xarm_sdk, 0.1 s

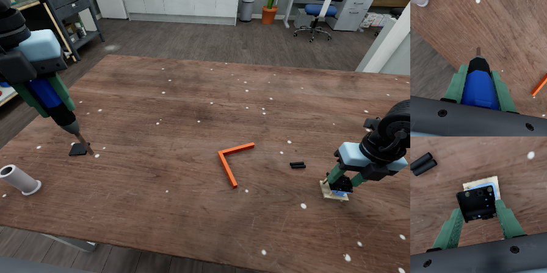R 493 -319 832, 0 0 -100, -2 -100 0, 49. L 441 330 1047, 0 0 -100, 58 -81 0, 33. Base. Head 8 48. Camera 205 11 1270, 66 9 -74, 14 -99 0
right.set_servo_cartesian([493.2, -318.9, 831.8, -180.0, -0.1, -0.9])
right.set_gripper_position(381)
left.set_servo_cartesian([441.0, 330.3, 1047.0, -179.9, -0.1, 35.8])
left.set_gripper_position(251)
base.move(0.0, 0.0, 0.0)
head.move(7.9, 48.1)

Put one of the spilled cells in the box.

right.set_servo_cartesian([493.2, -318.9, 835.8, -180.0, -0.1, -0.9])
right.set_gripper_position(369)
left.set_servo_cartesian([440.7, 329.9, 1048.1, -179.9, -0.1, 35.8])
left.set_gripper_position(0)
base.move(-0.1, 0.1, 0.0)
